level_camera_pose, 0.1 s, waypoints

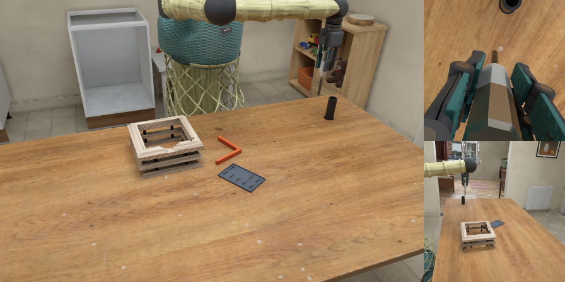R 484 533 1440, -1 100 1, 53 2 -85, 31. Base. Camera 816, 1 54 84, 100 -1 0
R621633610499600501553502415031 B500500500

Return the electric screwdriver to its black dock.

R627633613499600501554501416021 B500500499
